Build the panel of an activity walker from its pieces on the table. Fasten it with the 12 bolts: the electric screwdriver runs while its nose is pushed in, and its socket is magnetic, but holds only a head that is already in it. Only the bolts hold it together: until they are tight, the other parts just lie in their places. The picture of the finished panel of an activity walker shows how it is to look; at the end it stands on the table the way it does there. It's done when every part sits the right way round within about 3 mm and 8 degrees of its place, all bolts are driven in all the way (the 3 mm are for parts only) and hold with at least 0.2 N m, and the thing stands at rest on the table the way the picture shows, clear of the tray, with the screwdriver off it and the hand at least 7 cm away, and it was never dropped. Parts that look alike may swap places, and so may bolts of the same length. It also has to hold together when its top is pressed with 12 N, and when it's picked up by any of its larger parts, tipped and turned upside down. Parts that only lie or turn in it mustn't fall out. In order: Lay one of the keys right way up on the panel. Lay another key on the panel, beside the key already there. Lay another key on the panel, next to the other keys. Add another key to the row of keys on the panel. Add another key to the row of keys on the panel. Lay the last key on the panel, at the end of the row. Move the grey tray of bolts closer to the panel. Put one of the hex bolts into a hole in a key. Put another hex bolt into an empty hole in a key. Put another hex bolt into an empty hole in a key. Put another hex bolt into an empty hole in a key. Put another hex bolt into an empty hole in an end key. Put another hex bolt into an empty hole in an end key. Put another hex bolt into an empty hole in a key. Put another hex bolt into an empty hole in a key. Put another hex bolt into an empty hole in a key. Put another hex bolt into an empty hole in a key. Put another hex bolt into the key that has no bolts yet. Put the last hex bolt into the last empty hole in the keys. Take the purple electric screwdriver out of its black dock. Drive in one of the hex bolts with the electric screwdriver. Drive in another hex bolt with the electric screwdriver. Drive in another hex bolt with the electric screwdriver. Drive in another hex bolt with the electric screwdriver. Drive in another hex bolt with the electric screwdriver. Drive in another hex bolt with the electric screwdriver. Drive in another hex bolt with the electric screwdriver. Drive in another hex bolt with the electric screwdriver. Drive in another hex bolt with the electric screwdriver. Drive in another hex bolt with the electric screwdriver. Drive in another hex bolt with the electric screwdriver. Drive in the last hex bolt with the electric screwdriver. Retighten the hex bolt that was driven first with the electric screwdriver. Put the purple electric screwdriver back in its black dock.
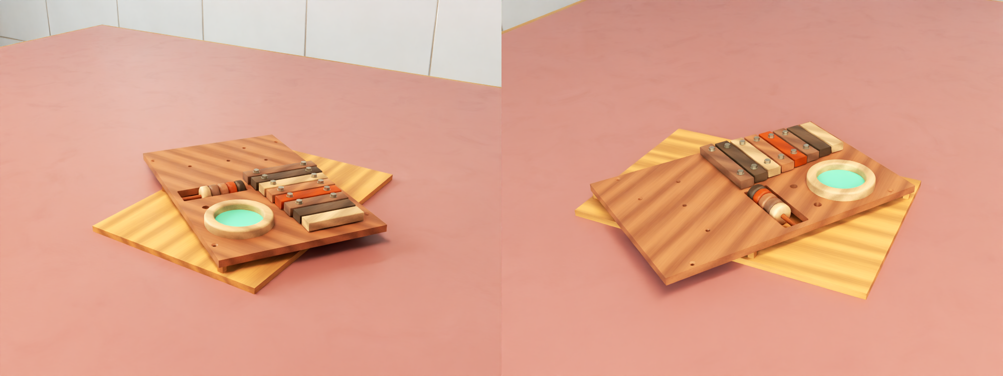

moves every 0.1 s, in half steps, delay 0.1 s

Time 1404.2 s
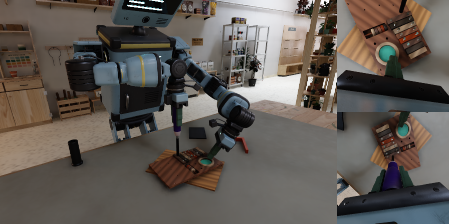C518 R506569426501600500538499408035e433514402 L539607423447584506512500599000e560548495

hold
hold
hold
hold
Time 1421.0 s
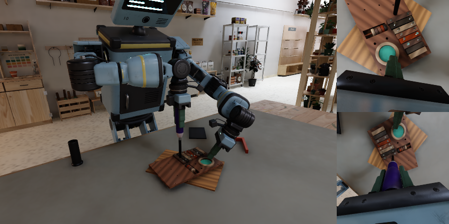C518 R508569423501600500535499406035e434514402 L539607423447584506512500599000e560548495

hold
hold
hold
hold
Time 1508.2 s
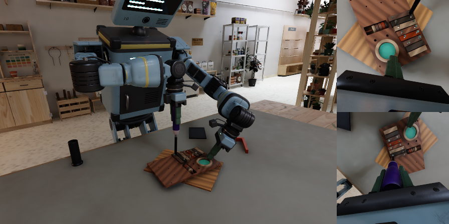C518 R505570435501600499538499407034e435515402 L539607423447584506512501599000e560548496

hold
hold
hold
hold
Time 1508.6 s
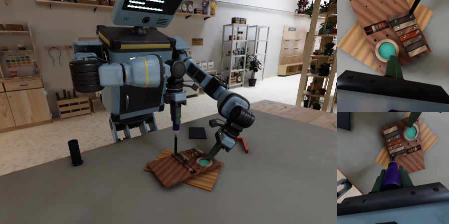C518 R505570435501600499538499407034e435515402 L539607423447584506512501599000e560548496

hold
hold
hold
hold
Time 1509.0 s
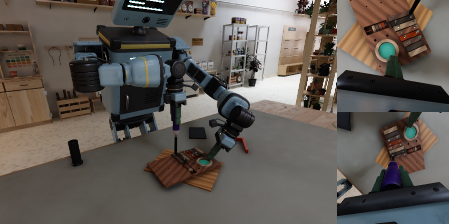C518 R505570435501600499538499407034e435515402 L539607423447584506512501599000e560548496

hold
hold
hold
hold
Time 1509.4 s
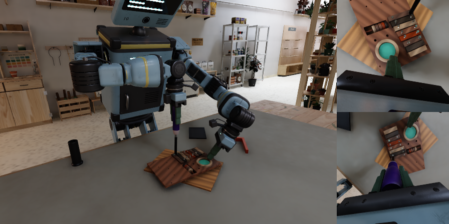C518 R505570435501600499538499407034e435515402 L539607423447584506512501599000e560548496

hold
hold
hold
hold
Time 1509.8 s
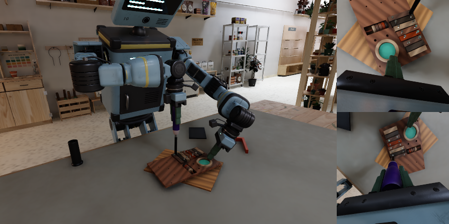C518 R505570435501600499538499407034e435515402 L539607423447584506512501599000e560548496

hold
hold
hold
hold
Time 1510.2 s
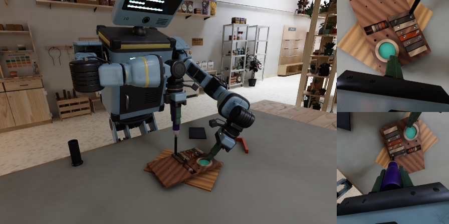C518 R505570435501600499538499407034e435515402 L539607423447584506512501599000e560548496

hold
hold
hold
hold
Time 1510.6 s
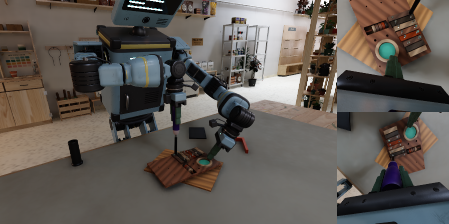C518 R505570435501600499538499407034e435515402 L539607423447584506512501599000e560548496

hold
hold
hold
hold
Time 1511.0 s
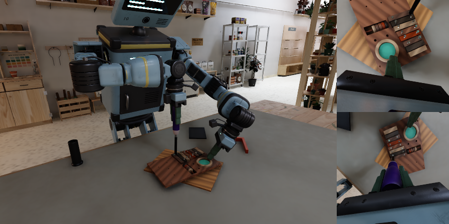C518 R505570435501600499538499407034e435515402 L539607423447584506512501599000e560548496

hold
hold
hold
hold
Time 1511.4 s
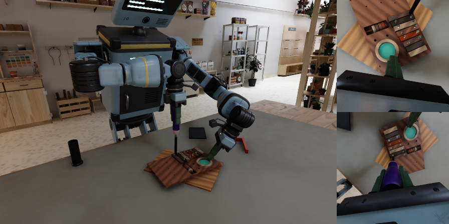C518 R505570435501600499538499407034e435515402 L539607423447584506512501599000e560548496

hold
hold
hold
hold
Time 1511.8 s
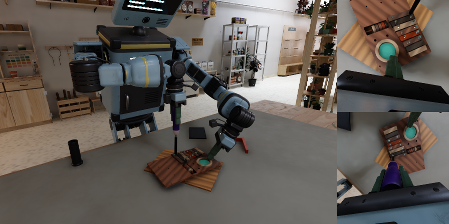C518 R505570435501600499538499407034e435515402 L539607423447584506512501599000e560548496

hold
hold
hold
hold
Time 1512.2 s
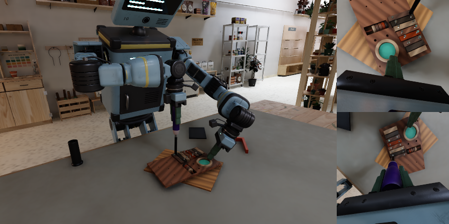C518 R505570435501600499538499407034e435515402 L539607423447584506512501599000e560548496

hold
hold
hold
hold
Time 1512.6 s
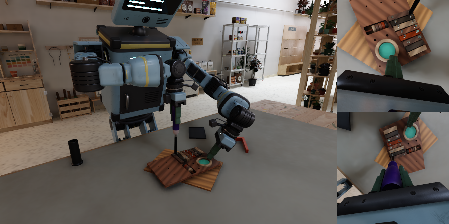C518 R505570435501600499538499407034e435515402 L539607423447584506512501599000e560548496

hold
hold
hold
hold
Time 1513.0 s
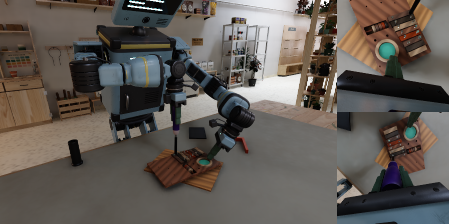C518 R505570435501600499538499407034e435515402 L539607423447584506512501599000e560548496

hold
hold
hold
hold
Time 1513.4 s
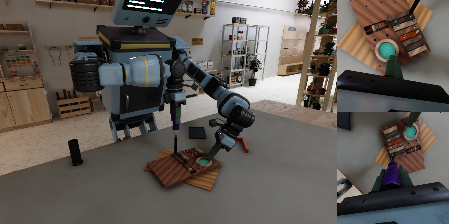C518 R505570435501600499538499407034e435515402 L539607423447584506512501599000e560548496

hold
hold
hold
hold
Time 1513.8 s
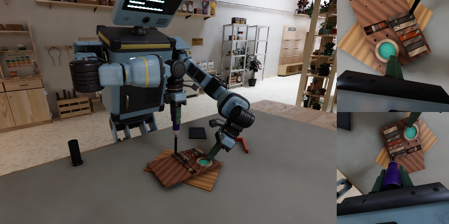C518 R505570435501600499538499407034e435515402 L539607423447584506512501599000e560548496

hold
hold
hold
hold
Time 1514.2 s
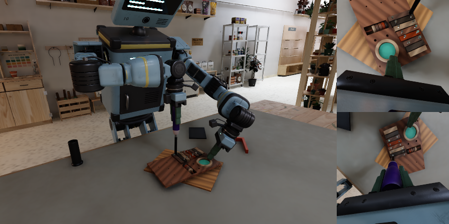C518 R505570435501600499538499407034e435515402 L539607423447584506512501599000e560548496

hold
hold
hold
hold
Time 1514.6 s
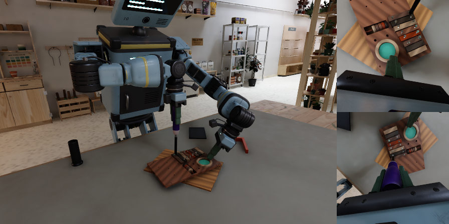C518 R505570435501600499538499407034e435515402 L539607423447584506512501599000e560548496

hold
hold
hold
hold
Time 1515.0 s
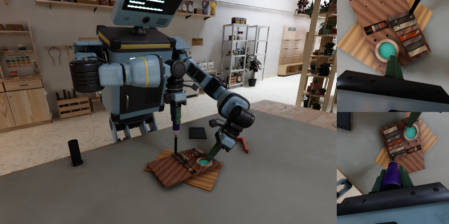C518 R505570435501600499538499407034e435515402 L539607423447584506512501599000e560548496

hold
hold
hold
hold
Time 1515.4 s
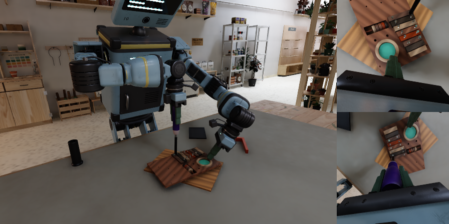C518 R505570435501600499538499407034e435515402 L539607423447584506512501599000e560548496

hold
hold
hold
hold
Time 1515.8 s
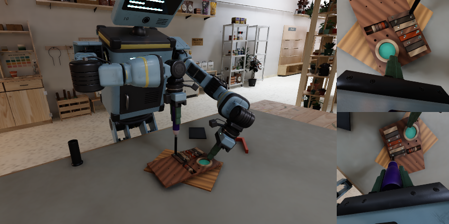C518 R505570435501600499538499407034e435515402 L539607423447584506512501599000e560548496

hold
hold
hold
hold
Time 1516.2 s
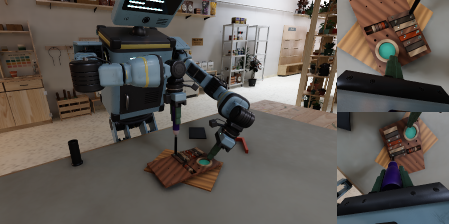C518 R505570435501600499538499407034e435515402 L539607423447584506512501599000e560548496

hold
hold
hold
hold
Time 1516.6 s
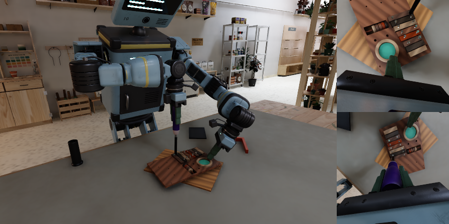C518 R505570435501600499538499407034e435515402 L539607423447584506512501599000e560548496

hold
hold
hold
hold
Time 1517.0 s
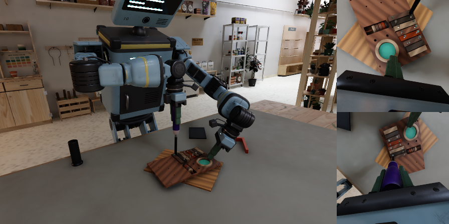C518 R505570435501600499538499407034e435515402 L539607423447584506512501599000e560548496

hold
hold
hold
hold
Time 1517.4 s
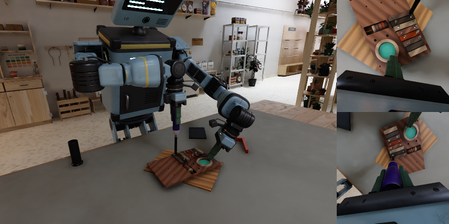C518 R505570435501600499538499407034e435515402 L539607423447584506512501599000e560548496

hold
hold
hold
hold
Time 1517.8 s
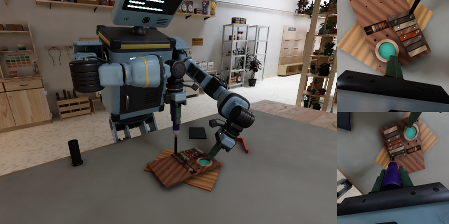C518 R505570435501600499538499407034e435515402 L539607423447584506512501599000e560548496

hold
hold
hold
hold
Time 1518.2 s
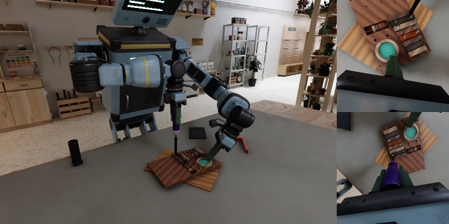C518 R505570435501600499538499407034e435515402 L539607423447584506512501599000e560548496

hold
hold
hold
hold
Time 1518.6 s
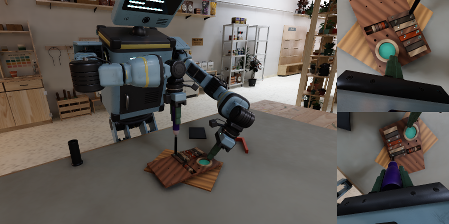C518 R505570435501600499538499407034e435515402 L539607423447584506512501599000e560548496

hold
hold
hold
hold
